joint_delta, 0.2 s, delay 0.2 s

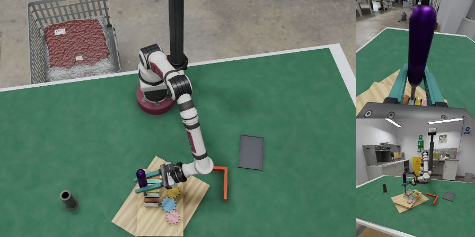R joints -14 55 87 -97 99 -68, 445 -116 148, 0 -94 -35, -100 0 1, 30. Camera 978 -49 1504, -50 7 -87, 16 99 -1

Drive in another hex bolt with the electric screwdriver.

R500500499500501499470
